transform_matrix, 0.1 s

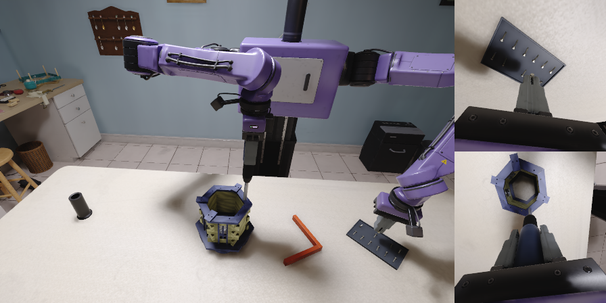R 421 -102 299, 0 -1 -100, -100 -7 0, 35. L 402 309 66, -15 -1 -99, -30 -95 5, 2. Base. Camera 889 -95 620, -82 -12 -56, -15 99 1
right matrix: 0.073 -0.997 -0.004 0.421 -0.997 -0.073 -0.012 -0.102 0.012 0.004 -1.000 0.299; gripper: 0.035
left matrix: 0.941 -0.302 -0.150 0.402 -0.307 -0.952 -0.009 0.309 -0.140 0.055 -0.989 0.066; gripper: 0.002
base: 0.000 0.000 0.000

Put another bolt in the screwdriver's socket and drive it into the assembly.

right matrix: 0.073 -0.997 -0.006 0.421 -0.997 -0.073 -0.005 -0.102 0.004 0.006 -1.000 0.297; gripper: 0.025
left matrix: 0.980 0.064 -0.190 0.407 0.043 -0.993 -0.109 0.278 -0.195 0.099 -0.976 0.086; gripper: 0.003
